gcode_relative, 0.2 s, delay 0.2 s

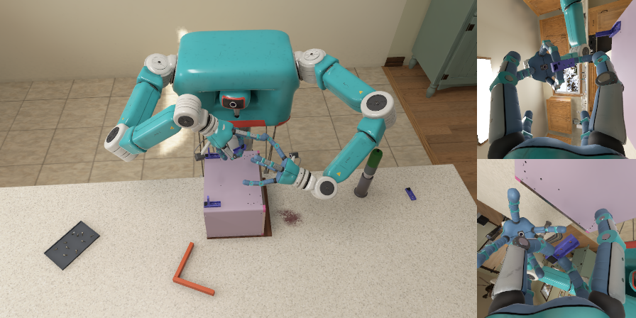R 419 9 279, -1 68 -73, -99 10 12, 12, tips 0 -13 111, 75 0 122, 0 12 111, -82 0 119. L 459 46 276, -32 -91 27, -62 -2 -78, 126, tips 0 73 123, 73 0 123, 0 -73 123, -73 0 123. Base. Camera 1151 -21 1088, -65 2 -76, 3 100 -1

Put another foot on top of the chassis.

T1 G91 G1 X-0.2 Y2.7 Z-1.5 A0.7 B-2.1 C2.4 S0.0
